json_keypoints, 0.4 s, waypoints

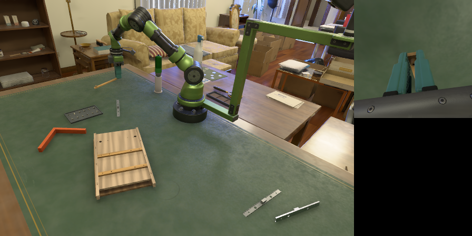R 115 -462 840, 1 0 -100, 30 95 0, 12. Camera 721 629 1331, -60 -60 -53, -73 69 5
{"arm": {"points": [114.0, -461.8, 960.3, 110.5, -477.5, 840.3, 120.4, -446.6, 840.3]}}

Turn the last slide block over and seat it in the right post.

{"arm": {"points": [132.3, -465.0, 995.2, 79.0, -459.3, 886.8, 89.9, -431.5, 887.0]}}
